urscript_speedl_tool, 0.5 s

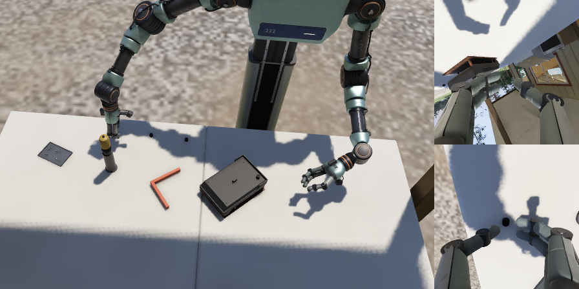R -324 1370 1045, 2 100 0, -3 0 -100, 25, tips 0 -19 137, 12 23 140, -12 23 140. L 435 1284 762, -84 32 -43, 26 -47 -84, 23, tips 0 21 145, 12 -19 146, -12 -19 146. Base. Camera 2164, 6 81 59, 100 -7 0

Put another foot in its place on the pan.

speedl(in_tool([-0.022, -0.007, 0.006, 0.00, -0.04, 0.01]), a=5) # right
rq_move(213) # right
set_thumb([0.000, 0.004, -0.003]) # right
set_index([0.000, -0.004, -0.004]) # right
set_middle([0.000, -0.004, -0.004]) # right
speedl(in_tool([0.000, 0.000, 0.000, 0.00, 0.00, 0.00]), a=5) # left
rq_move(209) # left
set_thumb([0.000, 0.000, 0.000]) # left
set_index([0.000, 0.000, 0.000]) # left
set_middle([0.000, 0.000, 0.000]) # left
set_base([0.000, 0.000, 0.000])
